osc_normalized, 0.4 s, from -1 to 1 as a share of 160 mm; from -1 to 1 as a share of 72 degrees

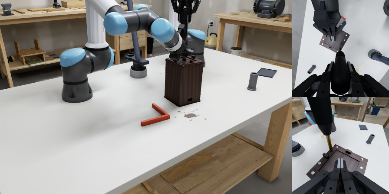R 407 -42 229, -35 78 -53, 91 41 0, 0. L 351 6 380, 0 0 -100, -94 -34 0, 33. Camera 1212 -871 544, -72 55 -42, 61 79 0

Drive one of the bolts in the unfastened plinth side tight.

[0.000, 0.000, 0.000, 0.000, 0.000, 0.000, 1.00, -0.006, 0.005, 0.001, 0.000, 0.000, 0.000, 0.46]
